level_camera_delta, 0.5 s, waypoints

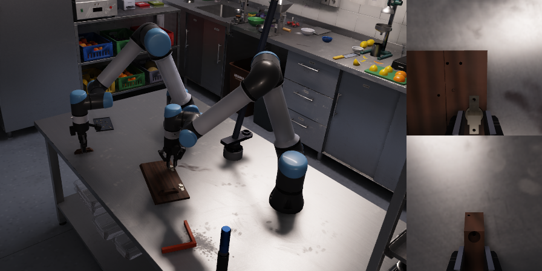R -541 1099 1747, 0 100 0, 42 0 -91, 19. L -91 1091 1628, 0 100 0, 94 0 34, 22. Camera 1892, 3 50 87, 100 -5 0

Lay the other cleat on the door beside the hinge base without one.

R558474481500501499481 L512460466500500500500
